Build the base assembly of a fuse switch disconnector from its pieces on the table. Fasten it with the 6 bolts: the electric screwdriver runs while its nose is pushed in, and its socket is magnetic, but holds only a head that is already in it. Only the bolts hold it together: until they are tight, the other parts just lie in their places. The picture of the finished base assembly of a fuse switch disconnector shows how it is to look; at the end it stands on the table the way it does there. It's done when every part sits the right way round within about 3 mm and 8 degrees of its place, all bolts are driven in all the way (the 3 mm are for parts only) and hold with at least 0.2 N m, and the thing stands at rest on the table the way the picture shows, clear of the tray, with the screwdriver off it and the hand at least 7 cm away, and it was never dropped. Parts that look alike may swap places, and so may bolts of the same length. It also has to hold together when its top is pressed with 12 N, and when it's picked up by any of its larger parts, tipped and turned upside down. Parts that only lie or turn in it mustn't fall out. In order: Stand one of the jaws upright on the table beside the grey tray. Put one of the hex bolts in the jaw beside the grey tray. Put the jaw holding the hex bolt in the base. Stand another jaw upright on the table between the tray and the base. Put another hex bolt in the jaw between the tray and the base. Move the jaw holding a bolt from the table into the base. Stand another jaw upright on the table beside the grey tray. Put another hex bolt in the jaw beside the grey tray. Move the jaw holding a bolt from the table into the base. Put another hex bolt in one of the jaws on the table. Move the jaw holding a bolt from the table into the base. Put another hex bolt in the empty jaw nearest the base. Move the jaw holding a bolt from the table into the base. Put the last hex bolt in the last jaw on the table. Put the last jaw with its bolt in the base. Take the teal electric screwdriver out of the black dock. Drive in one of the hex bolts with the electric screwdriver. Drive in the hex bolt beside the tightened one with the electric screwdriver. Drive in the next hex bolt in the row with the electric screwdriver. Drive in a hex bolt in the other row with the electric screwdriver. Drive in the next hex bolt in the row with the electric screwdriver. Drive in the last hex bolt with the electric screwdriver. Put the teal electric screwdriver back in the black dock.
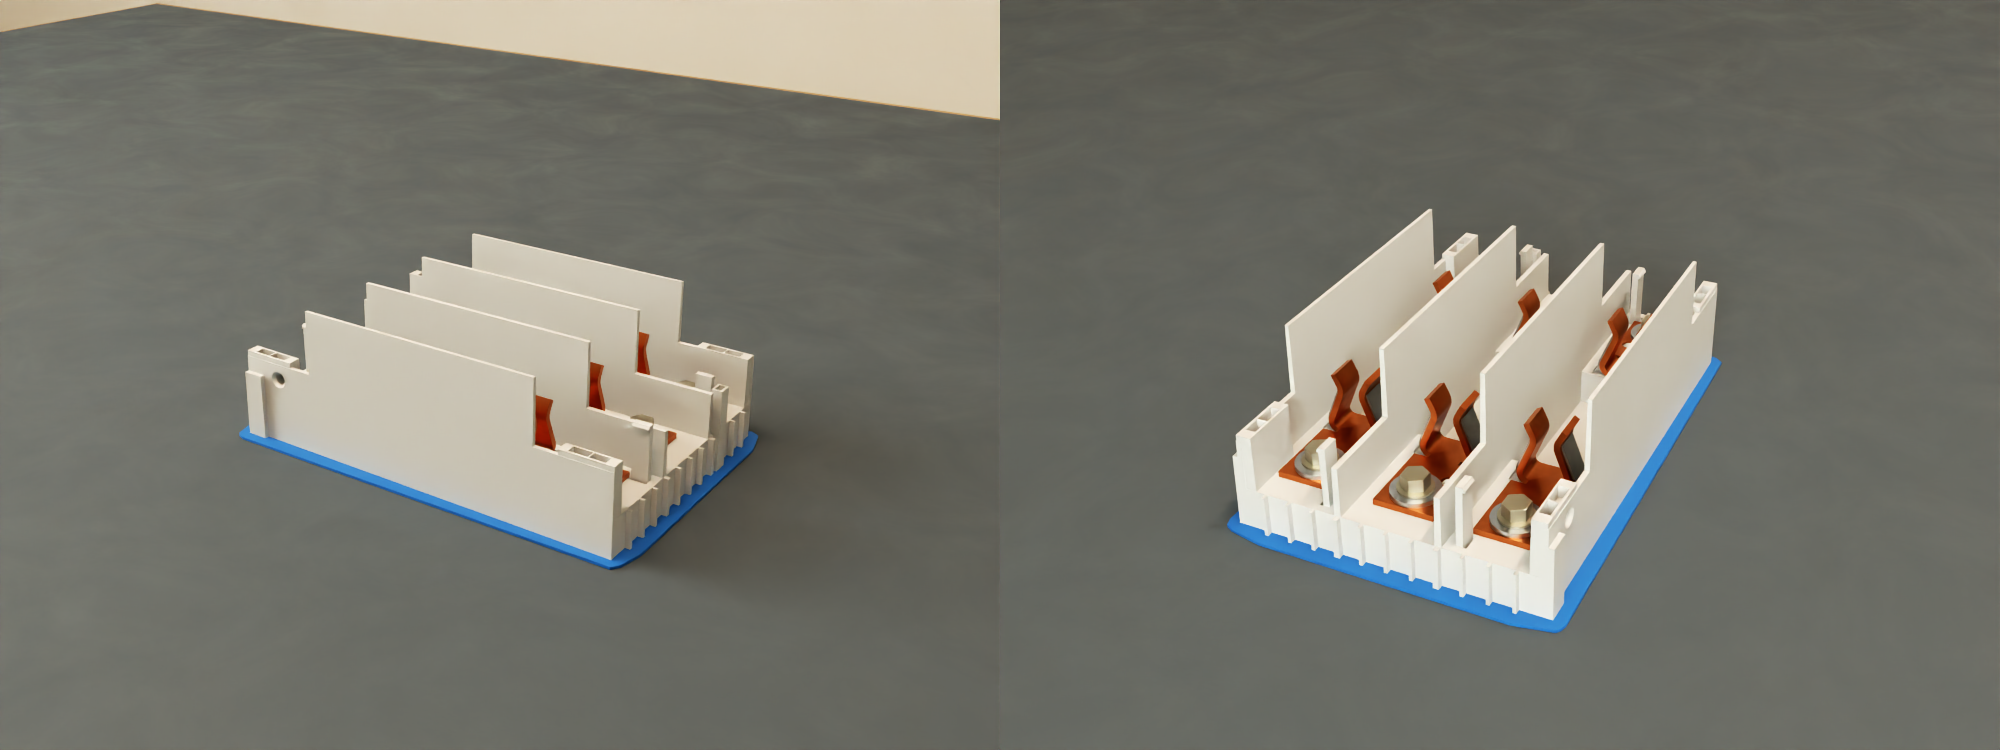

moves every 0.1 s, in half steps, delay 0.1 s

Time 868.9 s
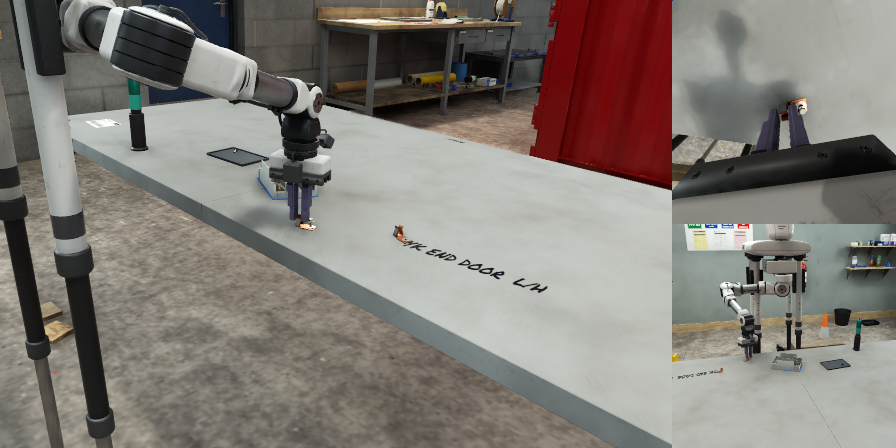C523 R485613518500600499593499463013e440525445

hold
R500500500500500500486
hold
hold
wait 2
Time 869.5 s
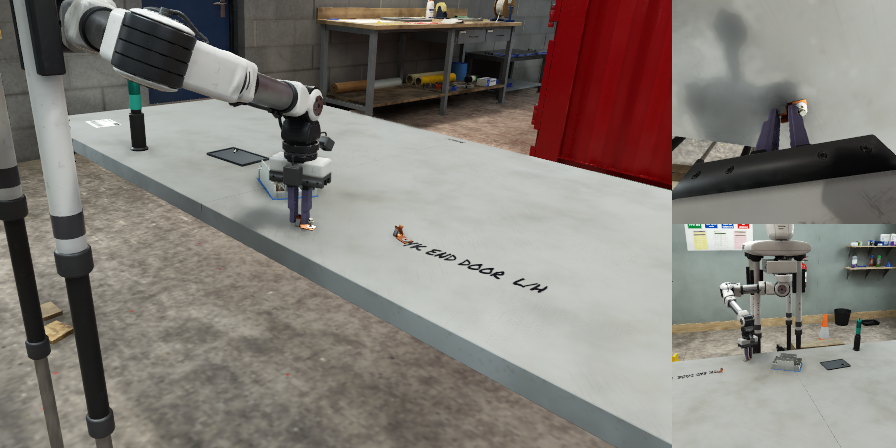C523 R485613518500600499593499463010e440526445

hold
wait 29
R500498500
R500492500
R500482502500498500500
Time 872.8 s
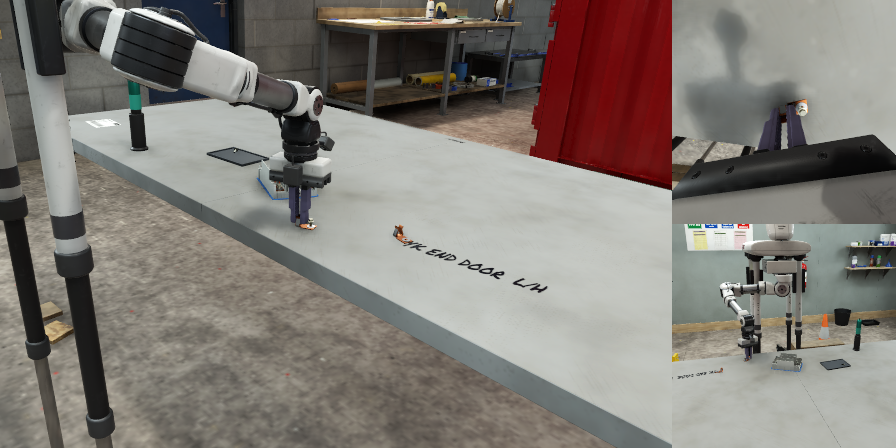C523 R485613518500600499593499463009e440525445

R498464504500494500500
R494448508500488500500
R493434520500478500500
R490428533500470500500
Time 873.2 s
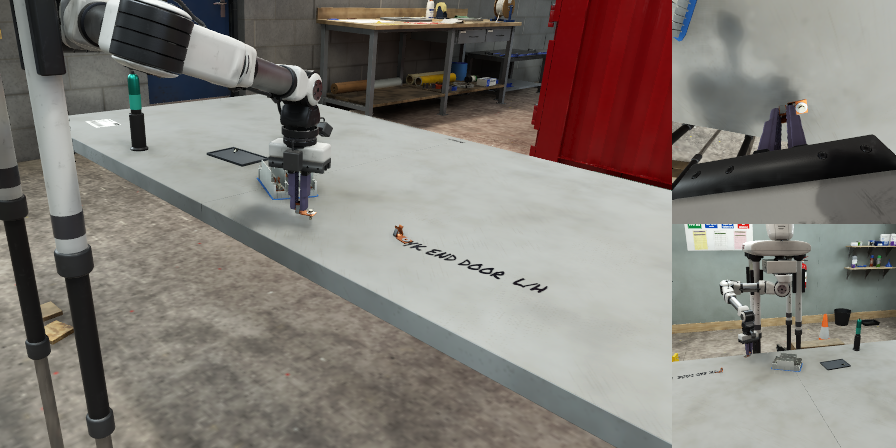C523 R484603520501600499596499471009e440519445

R488434539500464502500
R486450539500462502500
R486472539500460502500e521494515
R488488539500460500500
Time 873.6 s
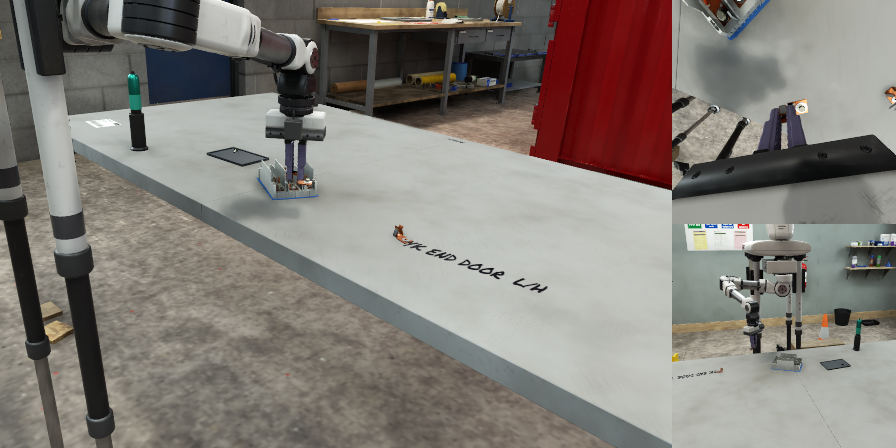C523 R482592528500600499600500497009e444514448

R488498541502460500500
R488500541502460500500
R488500541500460500500
R486500541500460500500
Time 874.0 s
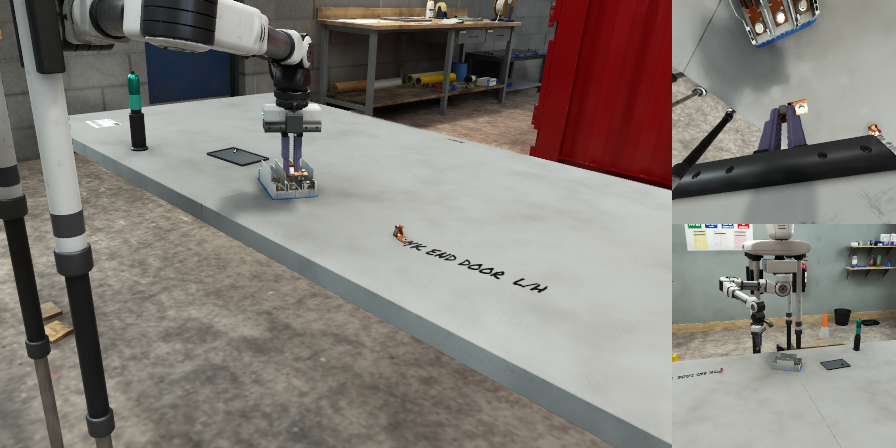C523 R479592536500600500597500526009e450514453

R486502541500460500500
R486504541500460500500
R488504541500460500500
R488502541502460500500
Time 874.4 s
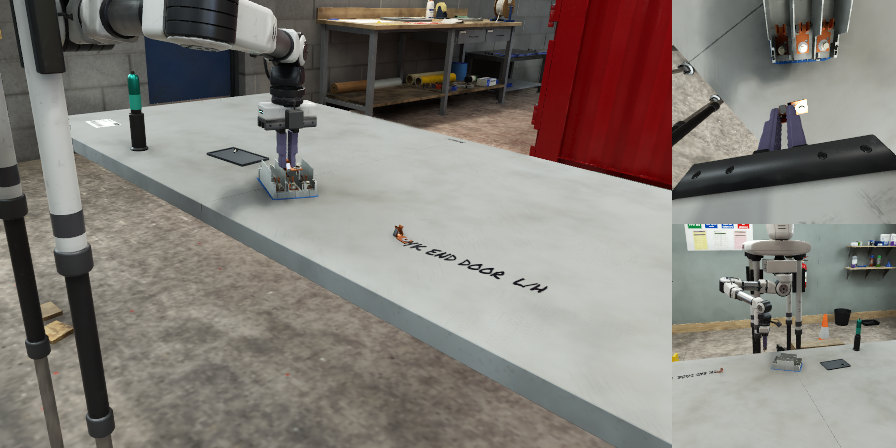C523 R477592544501600499585500552009e455514459

R488500541502460500500
R488498541500460500500
R490496539500460500500
R490496539500460500500
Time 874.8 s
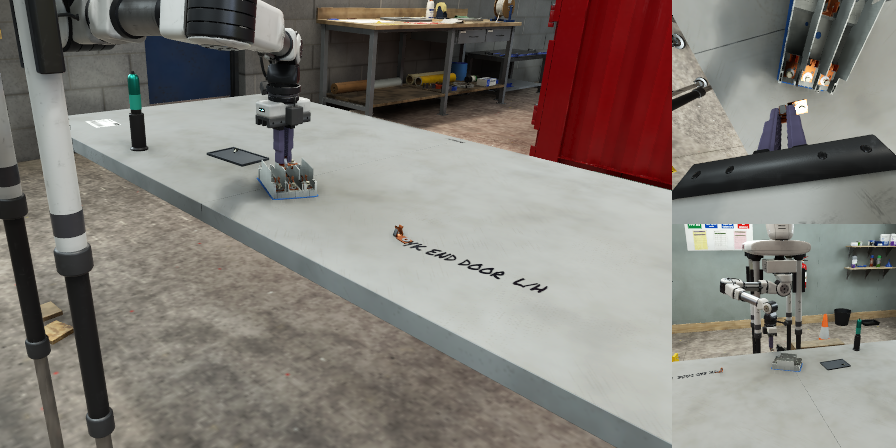C523 R474592553501600500567500574009e461514465

R488498539500460500500
R486500539500460500500e524508533
R486502539500460500500
R486500541500460500500
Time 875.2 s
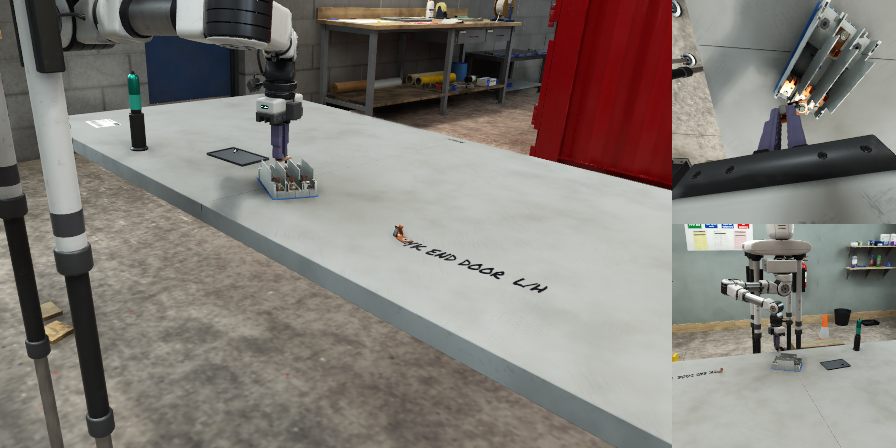C523 R472592560500600500543500590009e466515472

R486498541500460500500
R488496541500460500500
R488498539500460500500
R488502539500460500500
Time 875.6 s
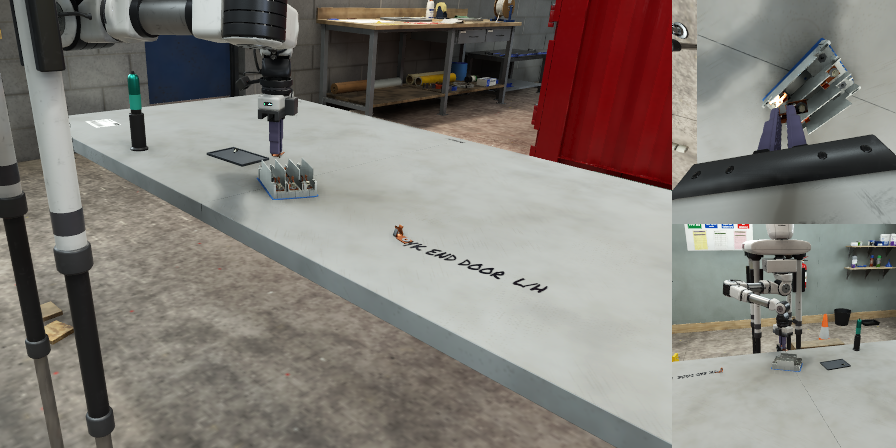C523 R469592569500600500516500599009e470515481

R488502539502460500500
R488502541502460500500
R488502541500460500500
R490504539500462500500
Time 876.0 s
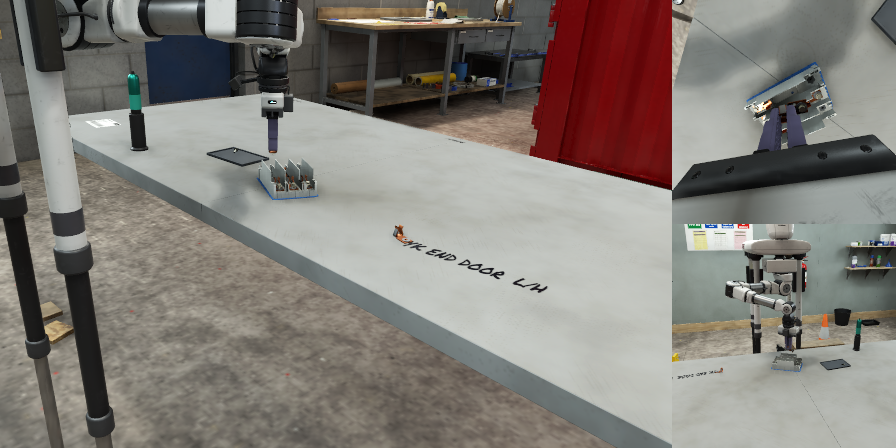C523 R467592577500600500487500599009e474516489

R490514531500468500500e512516533
R491524522500474500500
R493538514500484500500
R496544506
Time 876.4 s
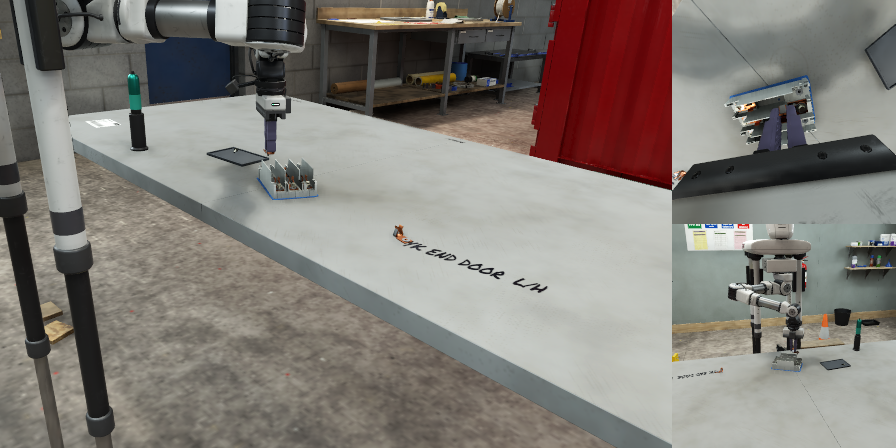C523 R465597582500600500468500595009e476519495

R500538502
R500526500
R500512498
hold
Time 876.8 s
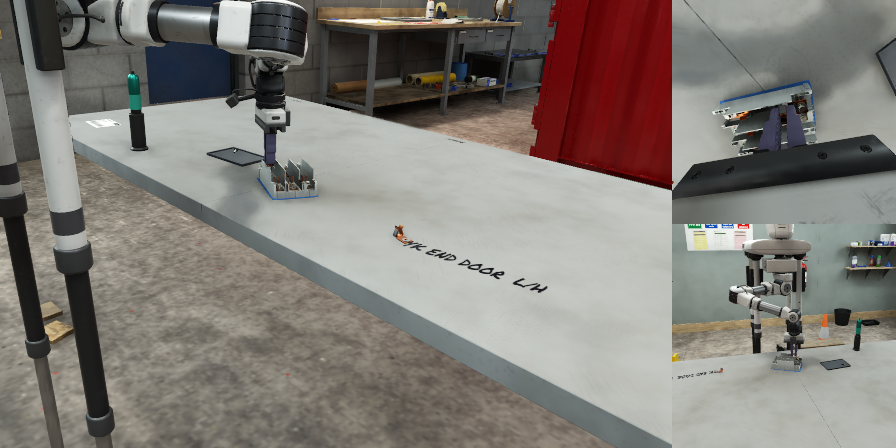C523 R465603582500600500468500595009e476522495

hold
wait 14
R500502500
R502504502500498498500
R502506502
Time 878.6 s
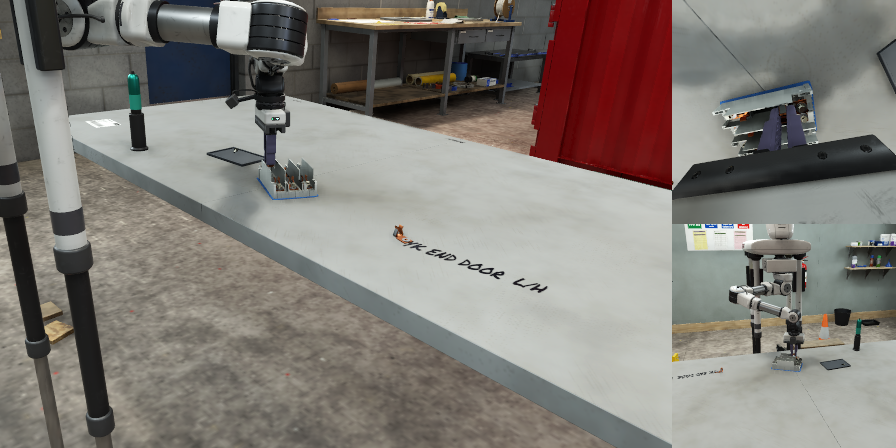C523 R465603582500600500468500595009e476522496

R502508502
R500510502
R498510502
R496512502
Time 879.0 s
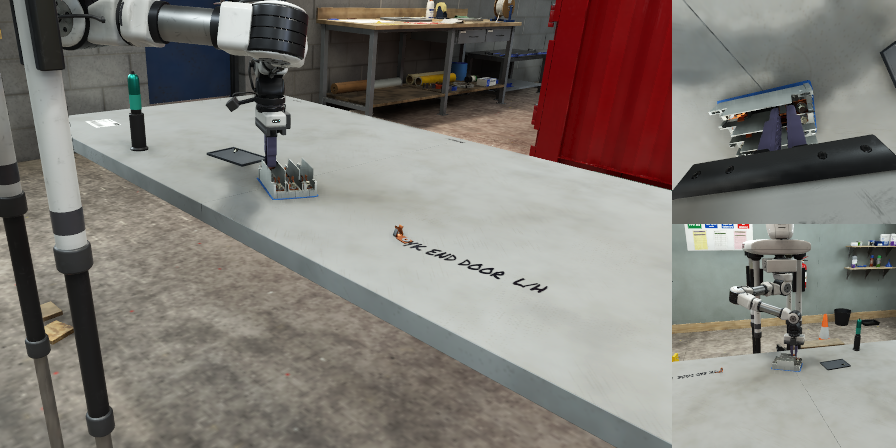C523 R465605583501600500467500595009e476523496

R498512500
R500512500
R502512500
R500512500
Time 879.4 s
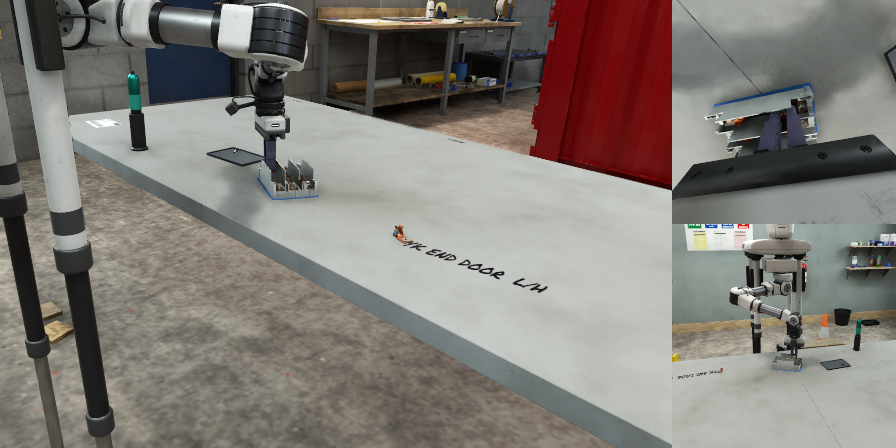C523 R465607583501600500467500595009e476524497

R500512500
R500510500
R502508500
R502506500
